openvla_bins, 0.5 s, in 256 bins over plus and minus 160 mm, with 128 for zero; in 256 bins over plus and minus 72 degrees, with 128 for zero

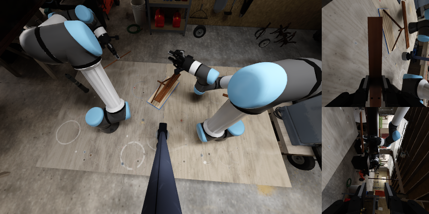R 68 -316 669, -77 -56 31, -7 -41 -91, 36. L -341 -394 829, 48 74 47, 39 31 -87, 23. Camera 839, 0 -37 -93

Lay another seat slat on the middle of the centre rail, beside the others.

101 107 132 130 125 130 108 207 131 81 101 144 113 43
